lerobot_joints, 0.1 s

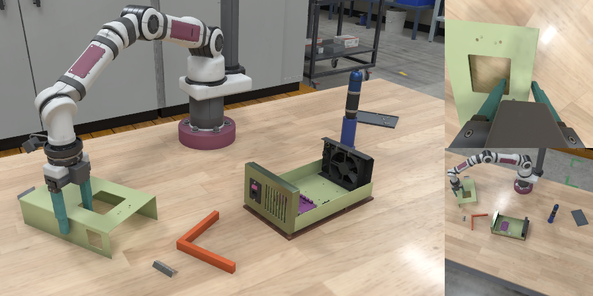R joints 57 65 52 -21 75 -109, 302 -455 45, 0 1 -100, 52 -85 -1, 55. Camera 1120 -579 583, -78 44 -44, 49 87 0
{"j1.pos": 56.6, "j2.pos": 65.1, "j3.pos": 51.8, "j4.pos": -20.9, "j5.pos": 74.6, "j6.pos": -109.0, "grip.pos": 69}

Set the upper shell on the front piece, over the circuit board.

{"j1.pos": 56.7, "j2.pos": 66.1, "j3.pos": 51.5, "j4.pos": -20.6, "j5.pos": 73.6, "j6.pos": -108.7, "grip.pos": 19}
